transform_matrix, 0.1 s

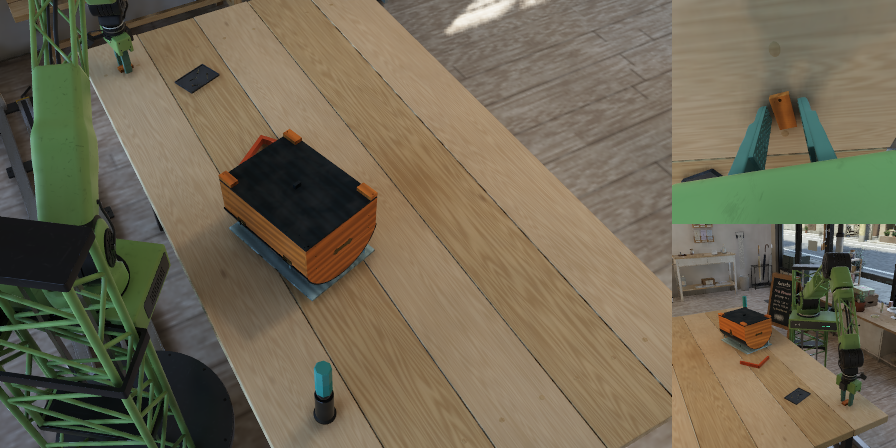R 922 258 1, 0 0 -100, 69 72 0, 35. Base. Camera -706 -661 1368, 63 10 -77, 15 -99 -1
matrix: -0.720 0.694 -0.003 0.922 0.694 0.720 0.003 0.258 0.004 0.000 -1.000 0.001; gripper: 0.035
base: 0.000 0.000 0.000

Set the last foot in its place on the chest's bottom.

matrix: -0.720 0.694 -0.003 0.922 0.694 0.720 0.003 0.257 0.004 0.000 -1.000 0.001; gripper: 0.000
